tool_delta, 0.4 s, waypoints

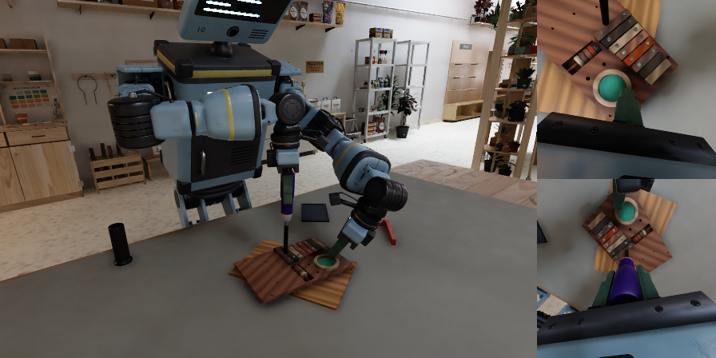R 35 270 685, 0 100 -1, 4 -1 -100, 34. L 156 428 681, -47 85 25, 47 -1 88, 0. Base. Camera 472, -1 31 95, 100 3 0

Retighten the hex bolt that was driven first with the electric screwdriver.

R502503501500500500486 L499500502500500500501 B500500500
